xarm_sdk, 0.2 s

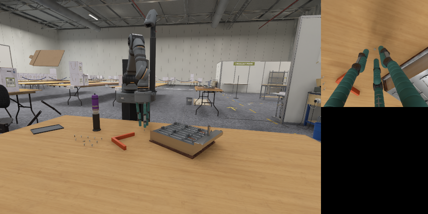R 449 246 807, 0 3 -100, -85 53 1, 34. Base. Camera 1299 503 1086, -97 -18 -19, -19 98 2
arm.set_servo_cartesian([448.9, 246.2, 807.1, 179.2, 1.6, -122.0])
arm.set_gripper_position(225)
base.move(0.0, 0.0, 0.0)

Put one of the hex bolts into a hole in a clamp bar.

arm.set_servo_cartesian([444.6, 247.6, 802.0, 179.9, -0.1, -121.1])
base.move(0.0, 0.1, 0.0)
